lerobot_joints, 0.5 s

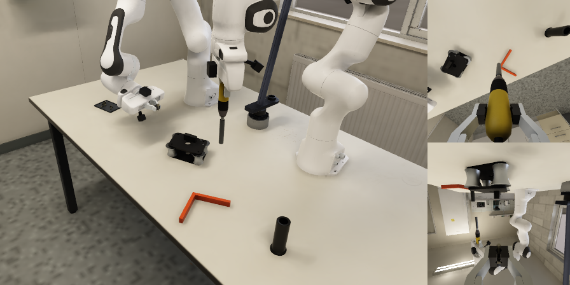R joints -45 26 43 142 60 69 -156, 427 -185 144, -26 94 -22, -97 -26 0, 5. L joints 13 -23 3 135 1 69 -14, 470 246 386, 0 1 -100, 48 88 1, 31. Camera 1164 945 818, -58 -62 -53, -74 67 4
{"right_j1.pos": -45.0, "right_j2.pos": 25.9, "right_j3.pos": 42.8, "right_j4.pos": 142.5, "right_j5.pos": 59.8, "right_j6.pos": 69.2, "right_j7.pos": -155.6, "right_grip.pos": 6, "left_j1.pos": 12.6, "left_j2.pos": -23.5, "left_j3.pos": 2.8, "left_j4.pos": 134.8, "left_j5.pos": 0.9, "left_j6.pos": 68.6, "left_j7.pos": -13.6, "left_grip.pos": 39}

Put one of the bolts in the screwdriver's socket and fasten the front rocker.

{"right_j1.pos": -43.8, "right_j2.pos": 26.8, "right_j3.pos": 43.9, "right_j4.pos": 143.1, "right_j5.pos": 62.0, "right_j6.pos": 67.8, "right_j7.pos": -156.3, "right_grip.pos": 0, "left_j1.pos": 20.6, "left_j2.pos": -17.7, "left_j3.pos": 9.1, "left_j4.pos": 128.0, "left_j5.pos": 2.8, "left_j6.pos": 69.4, "left_j7.pos": -20.0, "left_grip.pos": 0}
